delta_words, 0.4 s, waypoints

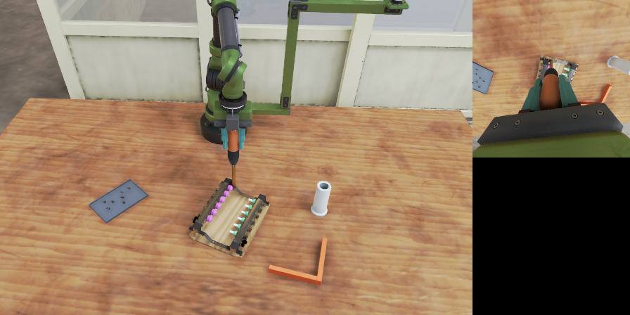R -10 677 796, 0 100 0, 100 0 -2, 32. Camera 884, 0 68 74, 100 0 0

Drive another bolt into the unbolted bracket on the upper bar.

R left 1 up 31 near 1 close 16
